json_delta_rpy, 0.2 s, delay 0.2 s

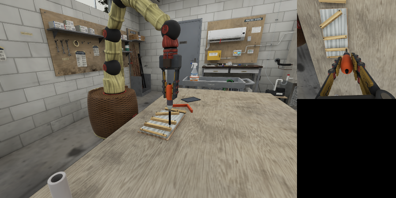R 540 -213 971, 1 -4 -100, 100 -8 1, 33. Base. Camera 712 -817 1141, -41 86 -29, 91 42 -3

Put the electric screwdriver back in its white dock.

{"arm": {"position": {"x": 0.5, "y": 0.1, "z": -1.3}, "rotation": {"roll": 0.1, "pitch": 0.5, "yaw": 0.0}, "grip": 0.00}}
